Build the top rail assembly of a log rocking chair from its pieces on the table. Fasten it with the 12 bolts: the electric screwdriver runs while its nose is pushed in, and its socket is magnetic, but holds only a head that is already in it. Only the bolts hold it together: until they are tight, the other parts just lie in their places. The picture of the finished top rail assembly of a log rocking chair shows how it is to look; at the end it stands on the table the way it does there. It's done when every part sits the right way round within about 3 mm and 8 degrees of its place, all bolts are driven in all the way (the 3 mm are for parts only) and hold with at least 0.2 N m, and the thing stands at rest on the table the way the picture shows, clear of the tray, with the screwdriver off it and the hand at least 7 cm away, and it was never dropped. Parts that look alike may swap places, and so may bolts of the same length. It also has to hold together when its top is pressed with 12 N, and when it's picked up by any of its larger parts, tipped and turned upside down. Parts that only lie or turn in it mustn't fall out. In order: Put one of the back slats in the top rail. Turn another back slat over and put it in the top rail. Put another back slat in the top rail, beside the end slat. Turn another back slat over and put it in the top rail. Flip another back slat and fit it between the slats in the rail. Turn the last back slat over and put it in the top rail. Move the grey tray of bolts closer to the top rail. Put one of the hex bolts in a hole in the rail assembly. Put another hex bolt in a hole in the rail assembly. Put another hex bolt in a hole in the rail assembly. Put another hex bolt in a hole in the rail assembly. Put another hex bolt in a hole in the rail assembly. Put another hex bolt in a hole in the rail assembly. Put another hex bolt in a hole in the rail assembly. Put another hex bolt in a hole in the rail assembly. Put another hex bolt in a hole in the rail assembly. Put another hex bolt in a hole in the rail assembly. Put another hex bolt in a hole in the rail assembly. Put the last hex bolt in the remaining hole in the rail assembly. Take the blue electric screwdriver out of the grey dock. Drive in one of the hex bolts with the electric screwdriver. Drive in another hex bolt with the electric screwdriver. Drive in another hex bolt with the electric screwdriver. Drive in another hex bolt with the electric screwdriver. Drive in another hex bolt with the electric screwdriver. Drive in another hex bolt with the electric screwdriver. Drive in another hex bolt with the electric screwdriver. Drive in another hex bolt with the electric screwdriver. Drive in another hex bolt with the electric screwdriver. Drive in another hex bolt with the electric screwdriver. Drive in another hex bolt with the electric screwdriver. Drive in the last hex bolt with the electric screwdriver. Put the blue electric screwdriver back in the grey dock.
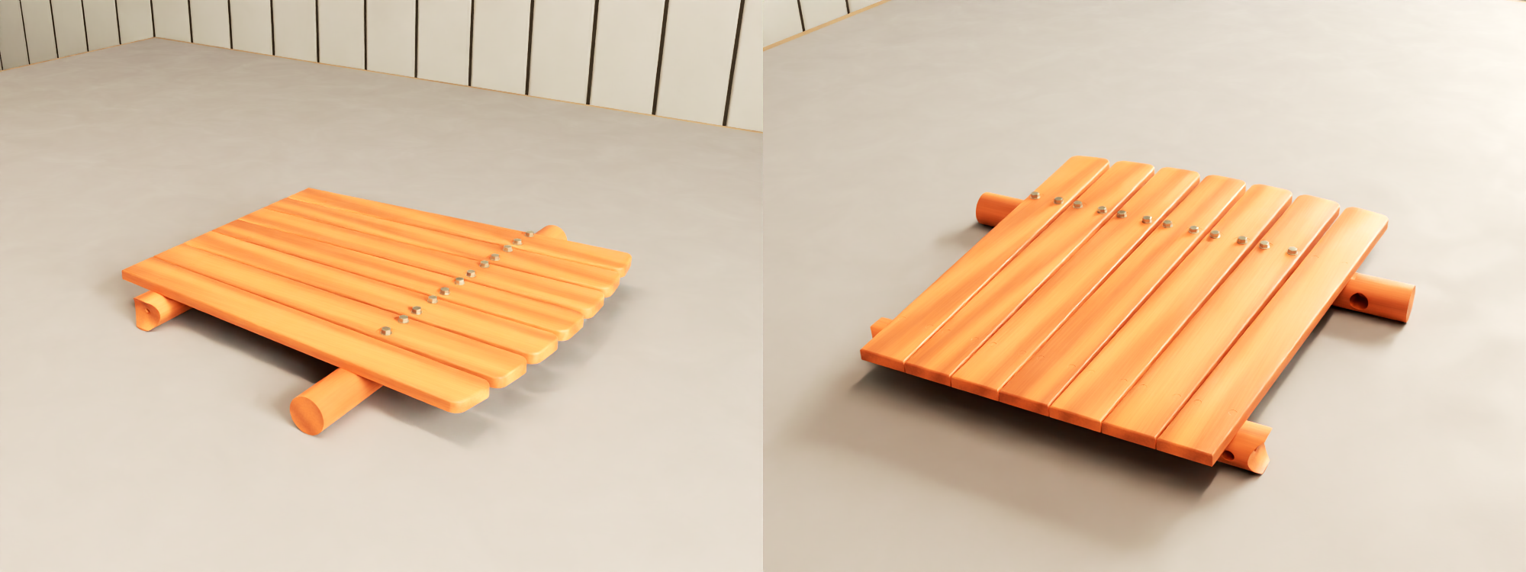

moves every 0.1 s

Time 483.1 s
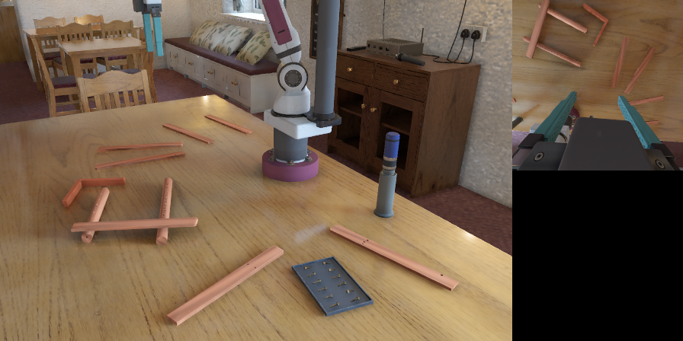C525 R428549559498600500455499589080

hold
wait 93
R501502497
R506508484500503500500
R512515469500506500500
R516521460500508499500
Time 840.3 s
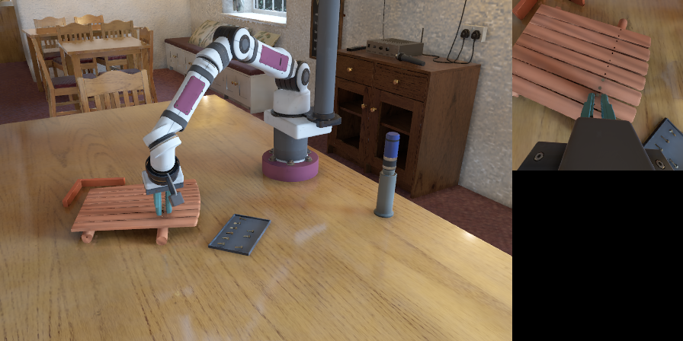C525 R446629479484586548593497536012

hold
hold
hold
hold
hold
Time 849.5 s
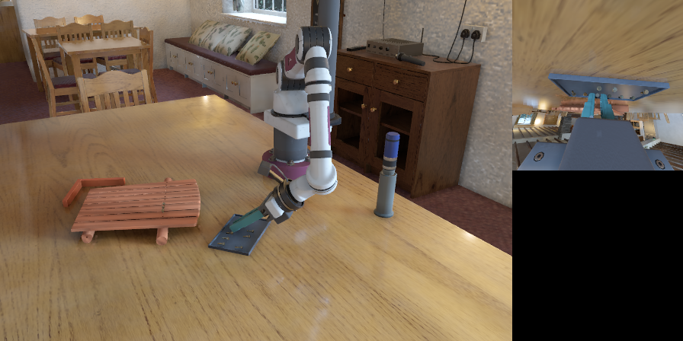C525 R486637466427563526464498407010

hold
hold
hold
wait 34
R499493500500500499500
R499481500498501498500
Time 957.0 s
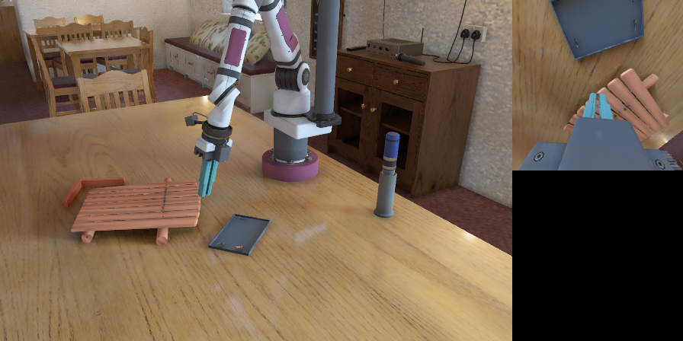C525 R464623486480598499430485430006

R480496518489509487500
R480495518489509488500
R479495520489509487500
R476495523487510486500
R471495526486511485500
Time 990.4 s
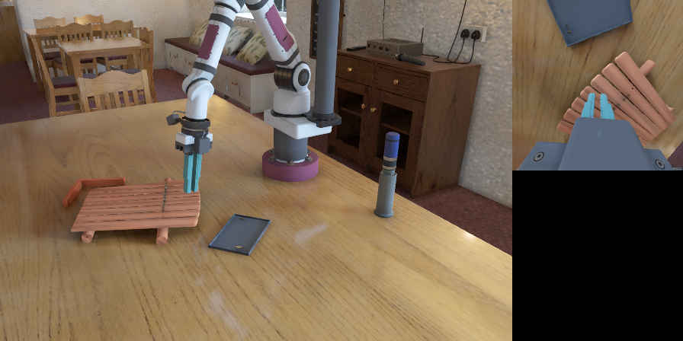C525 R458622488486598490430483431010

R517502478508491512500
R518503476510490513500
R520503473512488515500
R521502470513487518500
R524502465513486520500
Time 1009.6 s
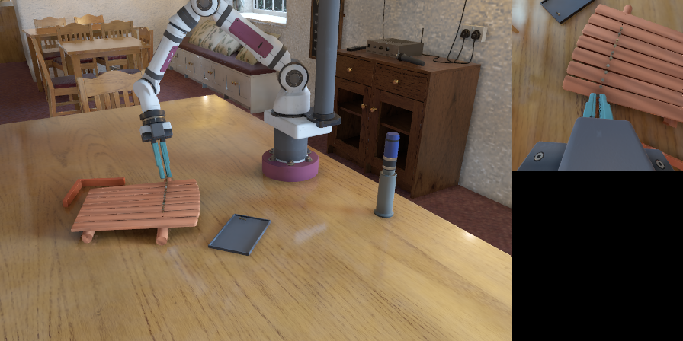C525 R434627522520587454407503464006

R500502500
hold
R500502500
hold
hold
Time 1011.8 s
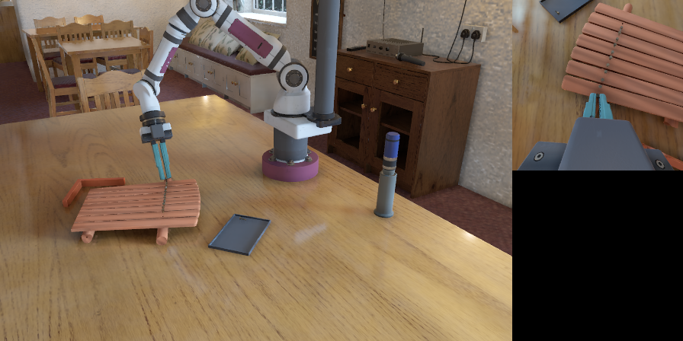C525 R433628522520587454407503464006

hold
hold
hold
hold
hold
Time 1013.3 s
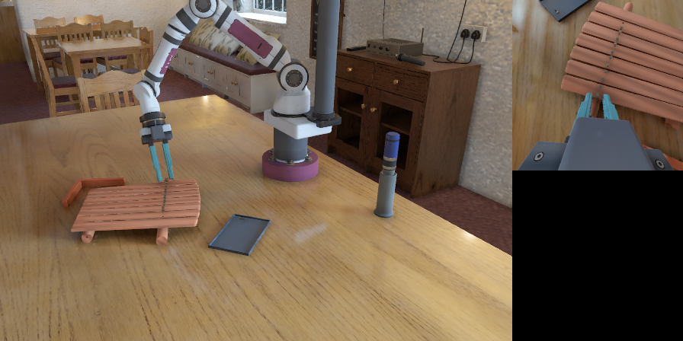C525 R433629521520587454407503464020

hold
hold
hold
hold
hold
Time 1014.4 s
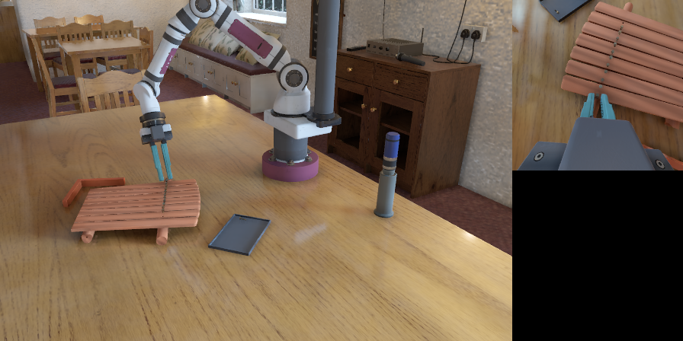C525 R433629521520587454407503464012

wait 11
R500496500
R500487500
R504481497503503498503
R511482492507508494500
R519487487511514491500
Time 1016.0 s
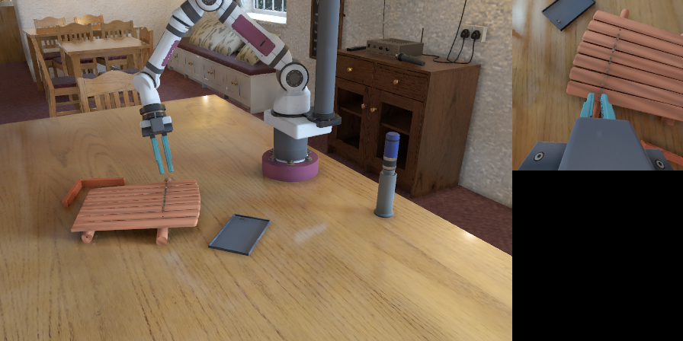C525 R435622520521588458405508470015

R525493482516520488495
R528499480518524485500
R528503480519525484500
R527504481519525484505
R526504482519525485500
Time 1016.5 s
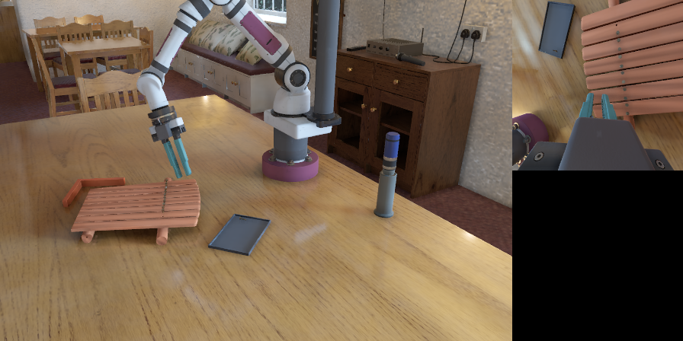C525 R449623511530593477408534518010

R525503482519525485500
R525503482519525484500
R525502482519526484500
R525502482519526484500
R526502481519525484500
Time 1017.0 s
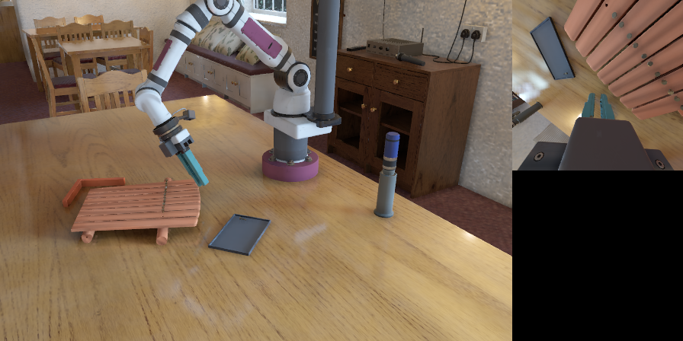C525 R462625503548587493439539569010

R526503480519525484500
R526503480519526485500
R527503479519526485500
R528503477518525484500
R528504475518525485500
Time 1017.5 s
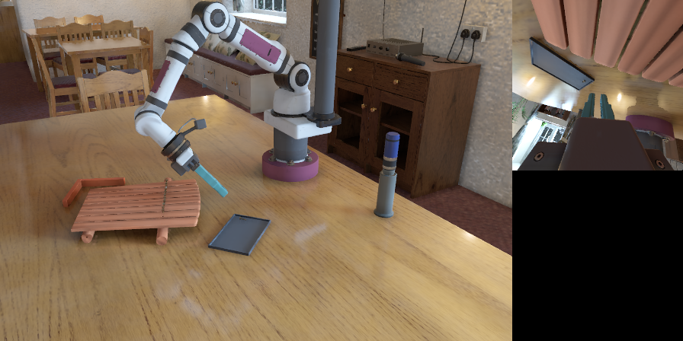C525 R478626493568573495487518598010

R526507477516522487500
R521511481512517490500
R514513487507511493500
R506515493502506497500
R502514498
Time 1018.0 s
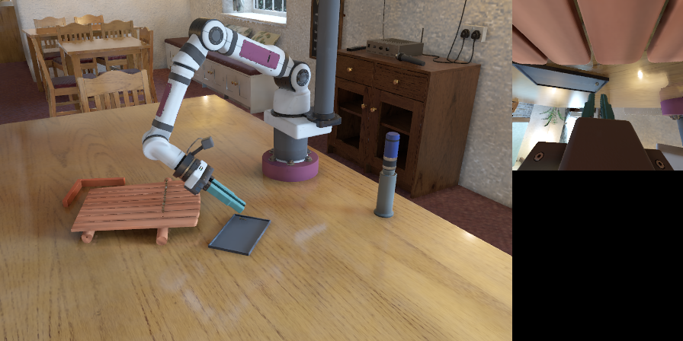C525 R488632485577563490514498599010

hold
hold
hold
hold
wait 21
R499502499501502500500
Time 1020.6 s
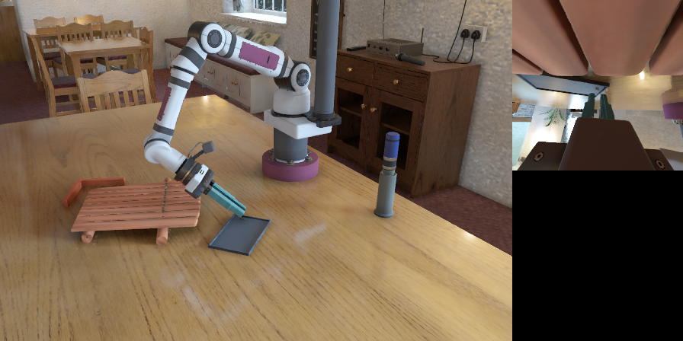C525 R488634485577563489515499599010

R498504498501506500500
R498504498500506500500
R499503499
R499502498
R499501496
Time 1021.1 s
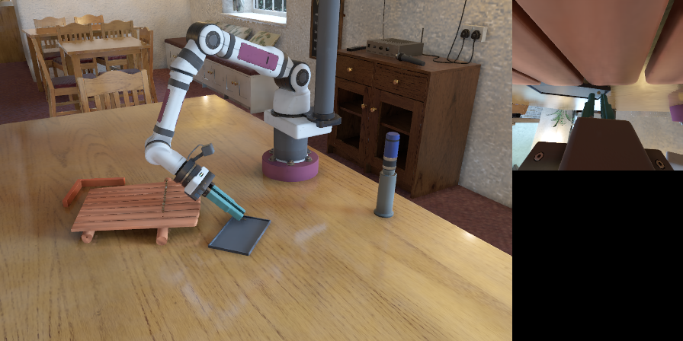C525 R488636484576563485521498598010

R499500495
hold
R500501499
R500502500
R500503501
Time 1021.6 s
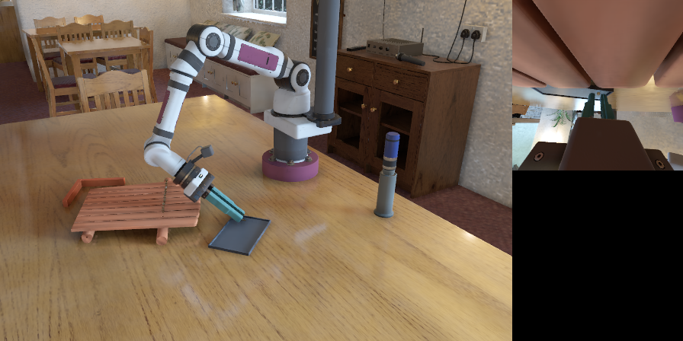C525 R488636483576563485521498598010

R500503501
R500503500
hold
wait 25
R500501500500500500490
hold
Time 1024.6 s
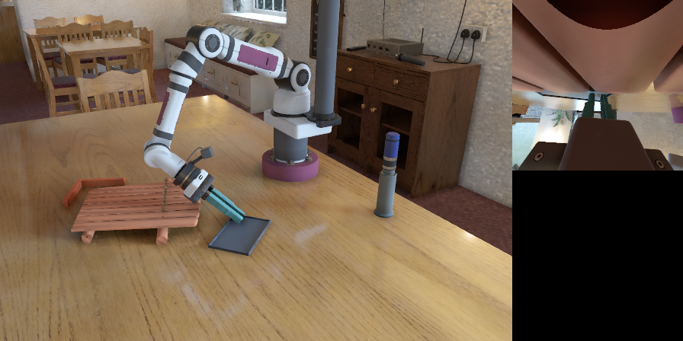C525 R487637483576563484521498598010

hold
hold
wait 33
R500499501
R499489500501500502500
R495480498503502505500
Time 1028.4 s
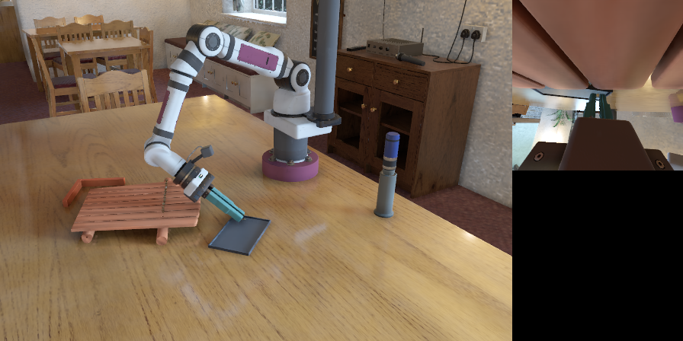C525 R487635483575564484522498598006

R484478496509506513500
R473481495515510520500
R468487495517511524500
R466493495518512526500
R466495495518512527500
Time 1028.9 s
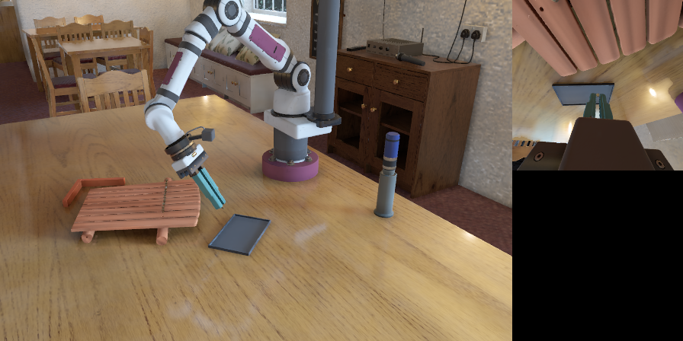C525 R475625480546589494541485590006

R466495495518512528500
R465495496518512528500
R465494496518512527500
R464493496518512527500
R463493497518512528500
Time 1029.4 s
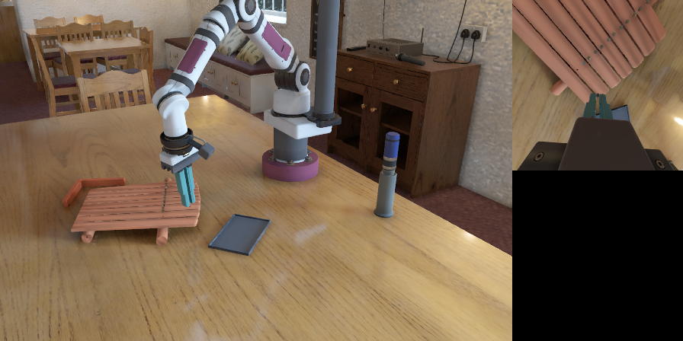C525 R459621477500598520568485572006

R464495497516511526500
R468498497514509522500
R477505498510506515500
R487511499506503509500
R495515500
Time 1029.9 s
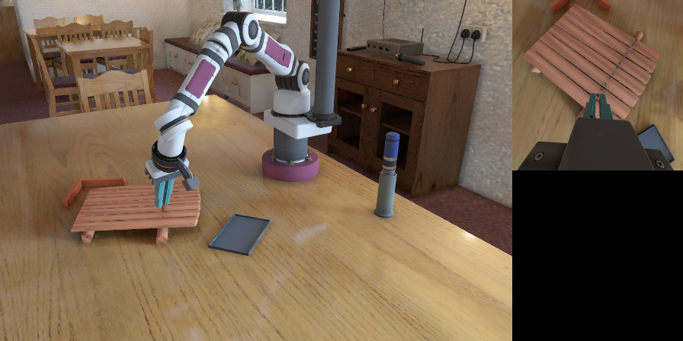C525 R446622475474587542581496559006

R499514500
R500508500
R500503500500500500500
hold
hold
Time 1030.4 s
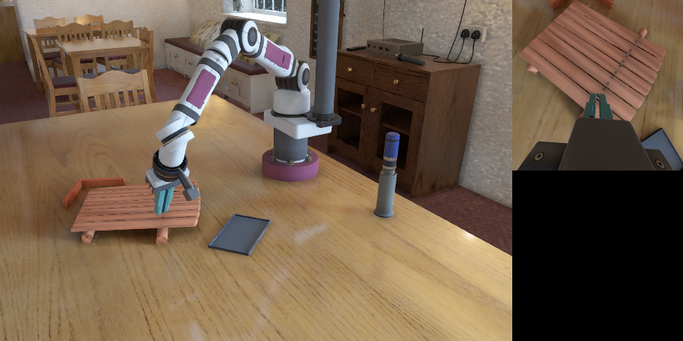C525 R446625475473586543581496559006

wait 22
R501501500
R501503501
R501504501
R501504500
R501504499
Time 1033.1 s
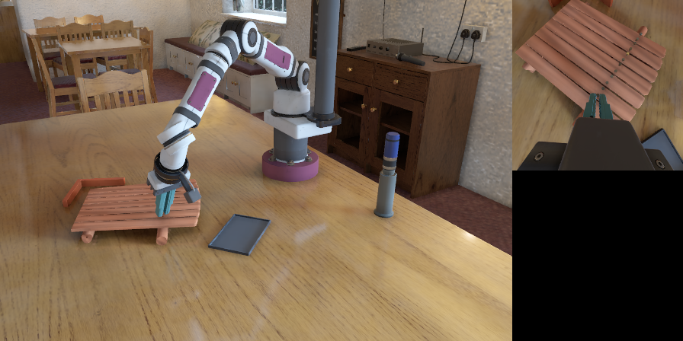C525 R446627475473586543581496559006

R501503499
R500502500
R500503500
hold
hold
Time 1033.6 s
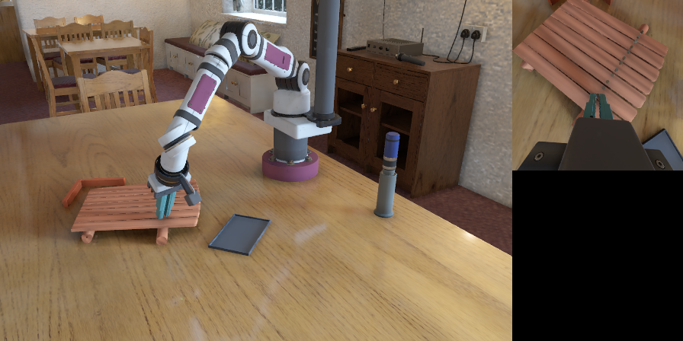C525 R446628475473586543581496559006

hold
hold
hold
hold
hold
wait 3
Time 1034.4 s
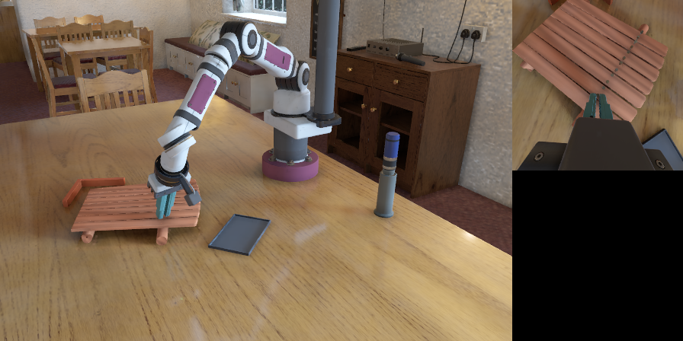C525 R446628475473586543581496559006

R500501500
hold
R500502499
hold
hold
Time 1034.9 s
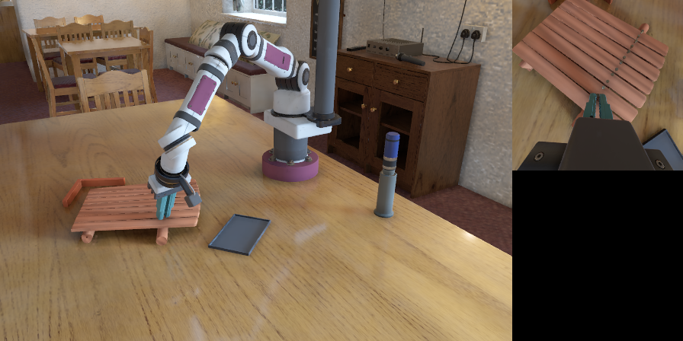C525 R446629475473586543581496559006

R500500499499500500514
R500500500499500500506
hold
hold
hold
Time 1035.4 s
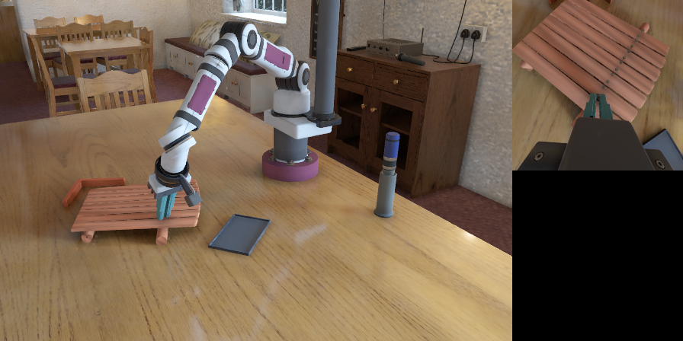C525 R446629475473586542581496559006

hold
hold
hold
hold
hold
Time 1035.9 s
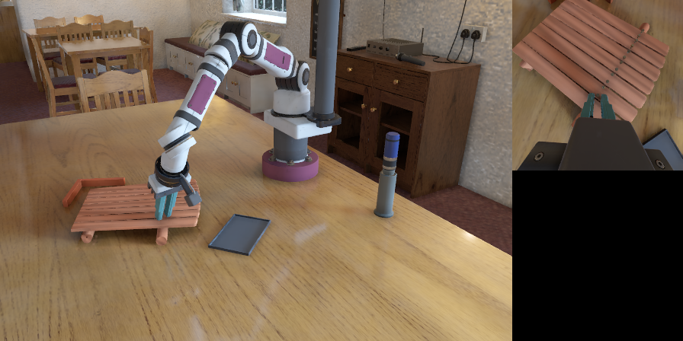C525 R446629475473586542581496559012

hold
hold
hold
hold
hold
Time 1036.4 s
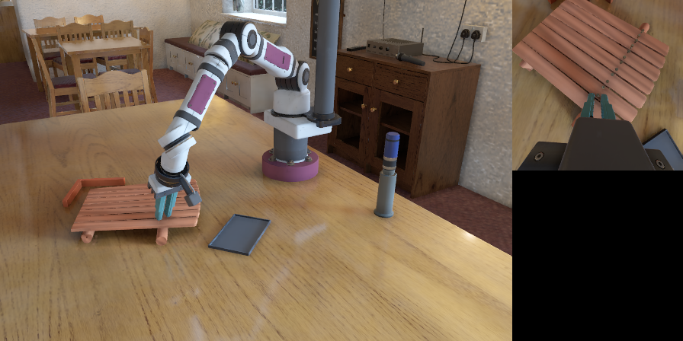C525 R446629475473586542581496559012

hold
hold
hold
hold
hold
hold
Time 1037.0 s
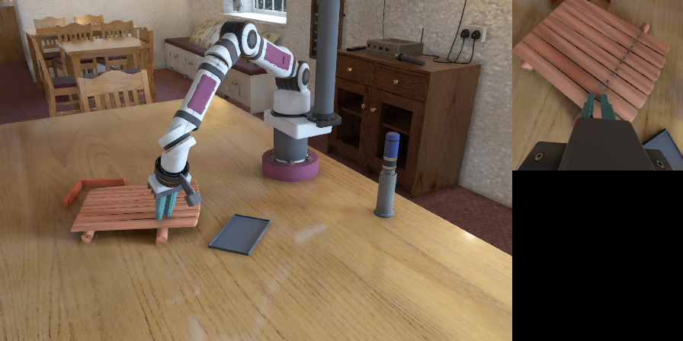C525 R446629475473586542581496559012

hold
hold
hold
hold
hold
hold
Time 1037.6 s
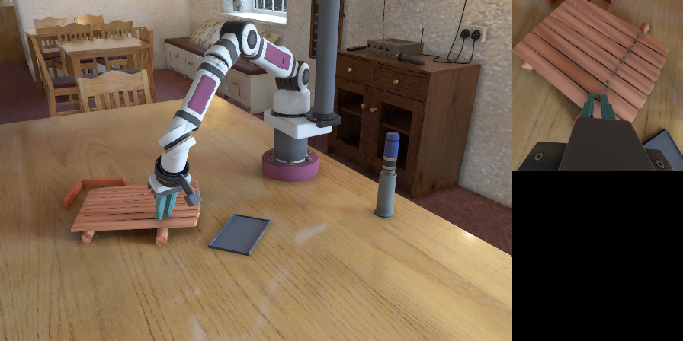C525 R446629475473586542581496559012

hold
hold
hold
hold
hold
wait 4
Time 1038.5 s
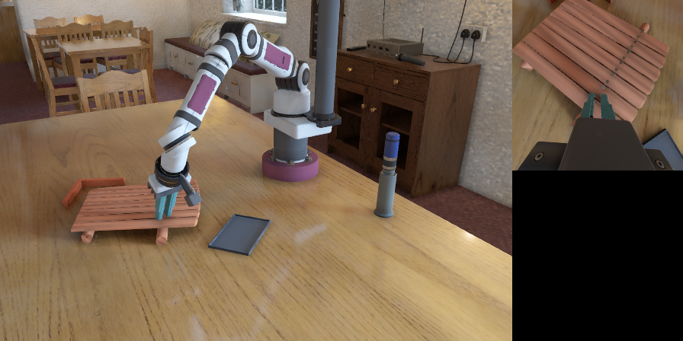C525 R446629475473586542581496559012

hold
hold
hold
hold
hold
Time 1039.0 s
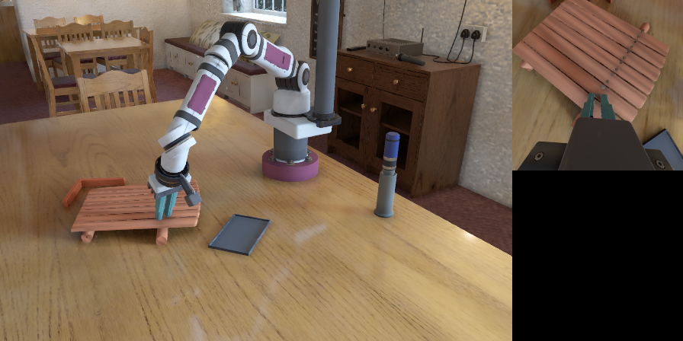C525 R446629475473586542581496559012

hold
hold
hold
hold
hold
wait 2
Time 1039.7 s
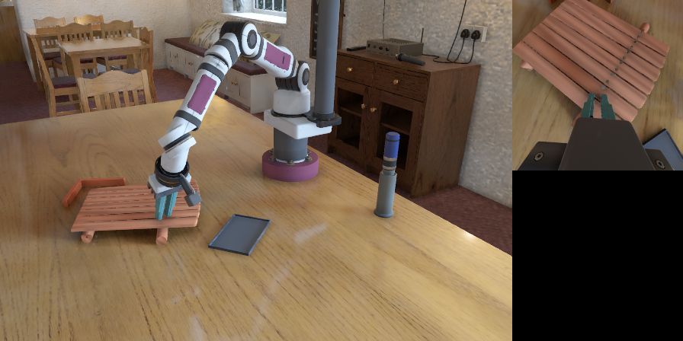C525 R446629475473586542581496559012

hold
hold
hold
hold
hold
hold
